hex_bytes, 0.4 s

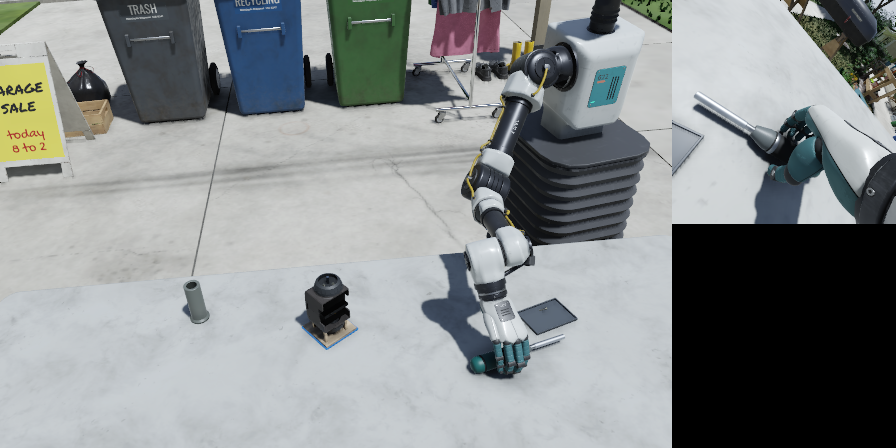R 314 968 848, 0 100 0, 34 0 -94, 57, tips 15 11 124, 21 83 125, 4 83 125, -12 83 122, -27 85 109. Base. Camera 1750, -3 58 81, 100 6 0

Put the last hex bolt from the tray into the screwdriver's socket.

7FF802623800800800637800800800800800800800800800800800800800800800800800800
